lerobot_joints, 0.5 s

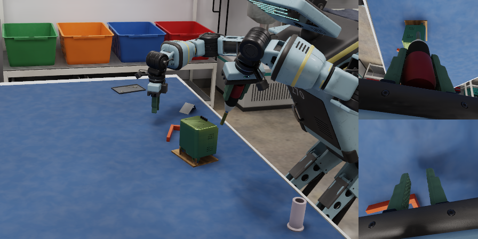R joints 112 50 -87 81 -95 86 -119, 585 -359 70, 0 -1 -100, -51 -86 1, 26. L joints 140 53 -87 90 -55 89 -48, 523 236 331, -1 -50 -87, 100 -2 0, 37. Torso joints 364. Base. Camera 1150 1507 807, -32 -87 -37, -95 32 5
{"right_j1.pos": 111.8, "right_j2.pos": 50.1, "right_j3.pos": -86.6, "right_j4.pos": 80.8, "right_j5.pos": -95.1, "right_j6.pos": 86.1, "right_j7.pos": -118.6, "right_grip.pos": 24, "left_j1.pos": 139.6, "left_j2.pos": 53.3, "left_j3.pos": -87.4, "left_j4.pos": 90.2, "left_j5.pos": -54.6, "left_j6.pos": 88.7, "left_j7.pos": -48.4, "left_grip.pos": 33, "t1.pos": 364.0, "forward.pos": 0.0, "left.pos": 0.0, "turn_left.pos": 0.0}

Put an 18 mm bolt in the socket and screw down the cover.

{"right_j1.pos": 111.8, "right_j2.pos": 50.2, "right_j3.pos": -86.6, "right_j4.pos": 80.9, "right_j5.pos": -95.1, "right_j6.pos": 86.1, "right_j7.pos": -118.5, "right_grip.pos": 24, "left_j1.pos": 139.7, "left_j2.pos": 53.3, "left_j3.pos": -87.4, "left_j4.pos": 90.2, "left_j5.pos": -54.5, "left_j6.pos": 88.7, "left_j7.pos": -48.4, "left_grip.pos": 0, "t1.pos": 364.1, "forward.pos": 0.0, "left.pos": -15.3, "turn_left.pos": 0.0}
